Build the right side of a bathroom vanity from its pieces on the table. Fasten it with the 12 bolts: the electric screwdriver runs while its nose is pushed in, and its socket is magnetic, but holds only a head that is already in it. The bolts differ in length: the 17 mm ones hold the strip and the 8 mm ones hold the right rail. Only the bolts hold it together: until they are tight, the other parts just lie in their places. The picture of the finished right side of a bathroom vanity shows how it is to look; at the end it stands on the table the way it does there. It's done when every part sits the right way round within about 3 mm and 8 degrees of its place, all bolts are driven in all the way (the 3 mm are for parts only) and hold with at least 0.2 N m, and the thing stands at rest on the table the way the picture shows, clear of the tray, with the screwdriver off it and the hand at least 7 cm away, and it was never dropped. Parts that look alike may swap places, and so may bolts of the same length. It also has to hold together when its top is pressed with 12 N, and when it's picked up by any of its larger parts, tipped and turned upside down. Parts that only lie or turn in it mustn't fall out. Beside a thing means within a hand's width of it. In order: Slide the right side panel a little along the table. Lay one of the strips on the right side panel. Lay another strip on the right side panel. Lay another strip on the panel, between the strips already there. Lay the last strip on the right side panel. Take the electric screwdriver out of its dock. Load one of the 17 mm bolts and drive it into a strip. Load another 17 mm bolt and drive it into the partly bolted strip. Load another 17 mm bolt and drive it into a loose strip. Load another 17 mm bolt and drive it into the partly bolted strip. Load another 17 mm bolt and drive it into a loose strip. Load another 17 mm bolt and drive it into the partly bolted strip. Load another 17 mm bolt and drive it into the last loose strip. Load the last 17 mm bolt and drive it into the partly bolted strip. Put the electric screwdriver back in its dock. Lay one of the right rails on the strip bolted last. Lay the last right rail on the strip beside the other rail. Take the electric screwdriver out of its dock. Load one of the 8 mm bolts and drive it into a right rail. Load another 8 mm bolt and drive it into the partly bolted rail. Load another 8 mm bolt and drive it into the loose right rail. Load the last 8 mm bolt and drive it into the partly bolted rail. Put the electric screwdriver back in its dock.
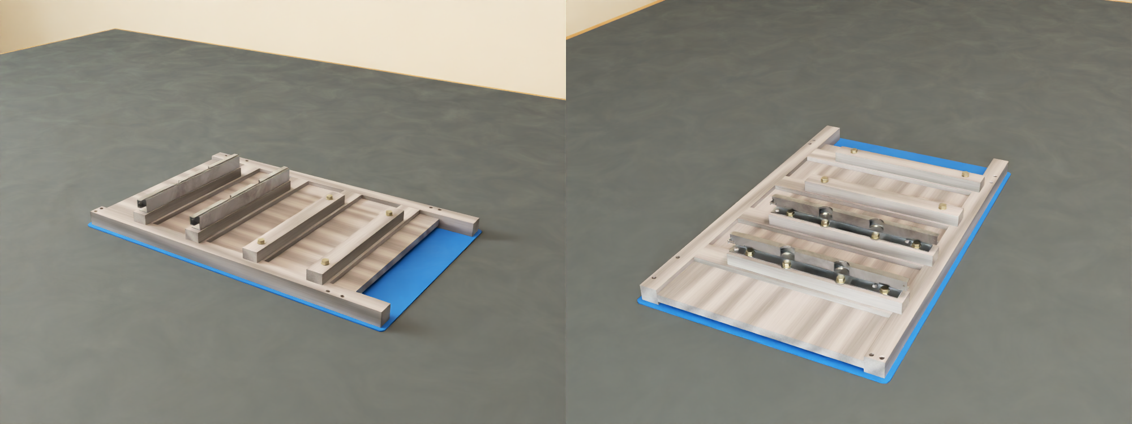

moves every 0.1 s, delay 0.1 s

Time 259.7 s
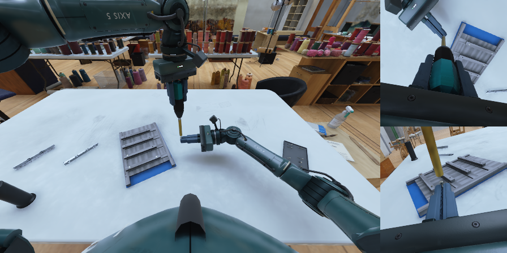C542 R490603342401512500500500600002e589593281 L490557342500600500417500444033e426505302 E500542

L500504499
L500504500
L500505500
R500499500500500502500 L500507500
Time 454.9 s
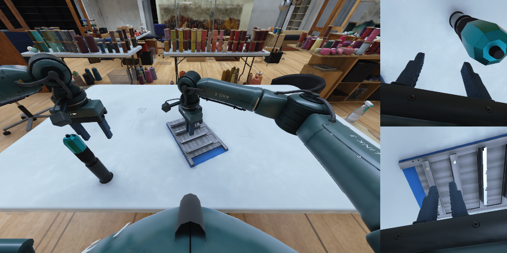C542 R502596346500600501455499589020e566546311 L422578323500600501401500486062e373533268 E500542

R550486484 L493460480500481500500
R552490483 L492460480499480500500
R553492483499500499500 L492463480499480500500
R553493484 L493473483499483500500
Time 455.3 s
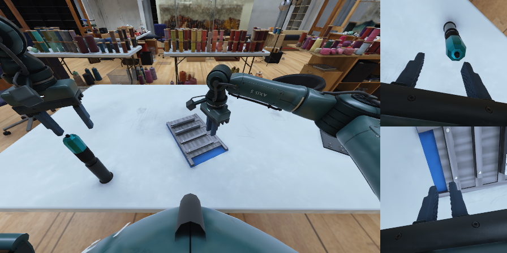C542 R523590339500600501455499589020e587544305 L419561315500600501409501459062e370530263 E500542

R553494485 L494484487500487501500
R553496484 L497493493500493501500
R553497483498500500500
R553498483
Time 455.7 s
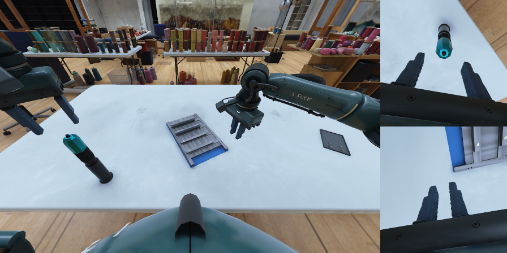C542 R546587333500600501455500589020e606543294 L417555310500600501417500445062e369529260 E500542

R552498485
R543498487
R530499491
R515500495
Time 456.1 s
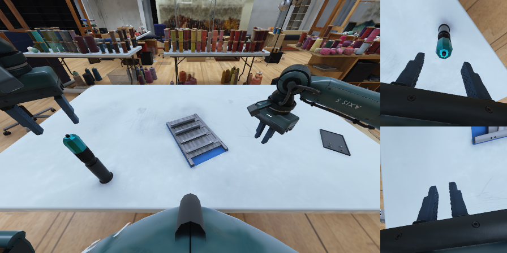C542 R565587326500600500455500589020e620543279 L417555310500600501417500445062e369529260 E500542

R506500498
R501500500
hold
hold
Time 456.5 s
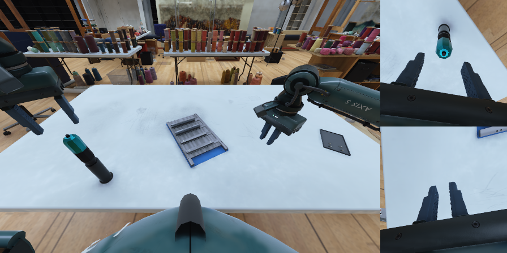C542 R568587326500600499455501589020e622543275 L417555310499600501416500445062e369529260 E500542

hold
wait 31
L500506499500500500488
L501515499500501500500
L501526499
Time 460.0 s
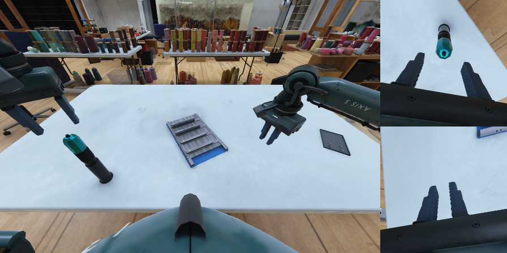C542 R568587326501600499455501589020e622543275 L417555310499600501416500445060e369529259 E500542

L500534499e496507491
L500539499
L500540499
L500536500
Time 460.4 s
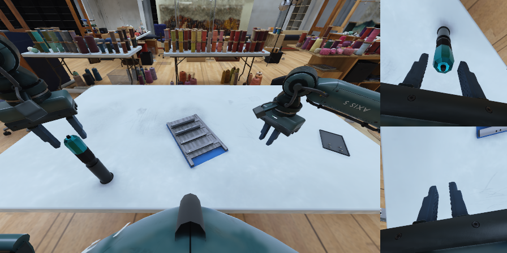C542 R568588326500600499455501589020e622543275 L417570310499600501416500446050e368533256 E500542

L500528500
L500517500
L500507500
hold
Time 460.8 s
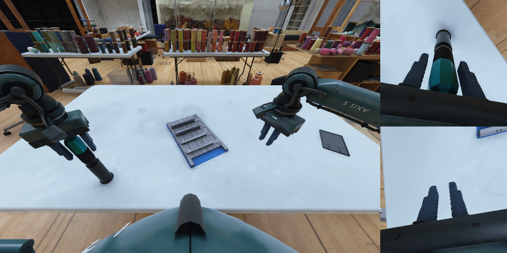C542 R568588326501600499455501589020e622543275 L417582309499600501416500446050e367536254 E500542

hold
hold
L500500500500501500460
L500500500500501500460
L500500500500500500460
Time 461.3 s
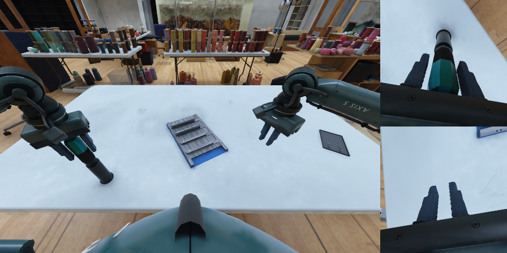C542 R568588326501600499455501589020e622543275 L417582309499600501416500447043e367536254 E500542

L500500500500500500462
hold
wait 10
L500497500
L500492500
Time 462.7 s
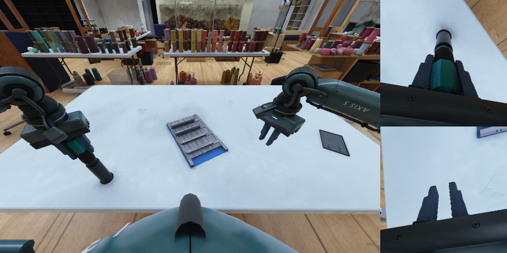C542 R568588326501600499455501589020e622543275 L417582309500600501415500447034e367536254 E500542

L500481500
L500469500
L501461500
L500458500
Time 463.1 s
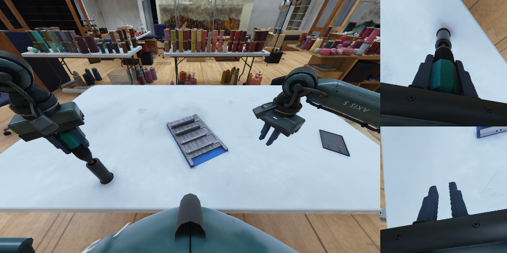C542 R568588326501600499455501589020e622543275 L417573309500600501415500447034e367535255 E500542

L500458500
L500459501
L506465503
L514472505e509484517
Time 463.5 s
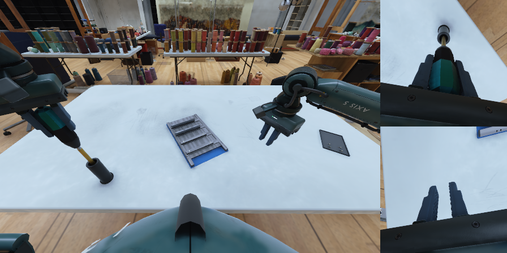C542 R568588326501600499455501589020e622543275 L418556310500600501416500447034e369531259 E500542

L528481510
L540486514
L548492516e524478535
L549495517e526475531
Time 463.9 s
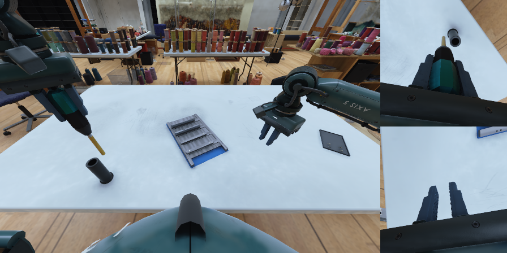C542 R568587326501600499455501589020e622543275 L431549314499600501415500447034e375523270 E500542

L549498516
L549501517
L549504517e533487531
L549505517
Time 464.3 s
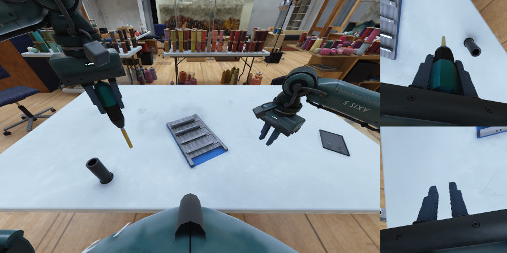C542 R568588326501600499455501589020e622543275 L451549321499600500416499447034e387515283 E500542

L549505516
L548506516
L540505514
L529505510
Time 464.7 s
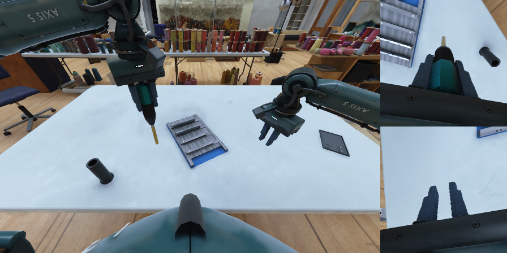C542 R568588326501600499455501589020e622543275 L472552327499600500415499447034e403512296 E500542

L514502505
L505500502
hold
hold
